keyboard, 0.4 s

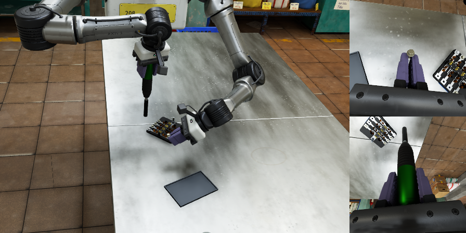R -38 551 1009, -14 96 23, -85 0 -52, 31. L 65 768 947, -77 63 -7, -9 0 100, 4. Base. Camera 867, 5 58 81, 100 -9 0

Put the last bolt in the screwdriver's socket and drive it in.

R> d58 r12 s17 x31 L> a20 r5 w36 k1 e1 j11 x4
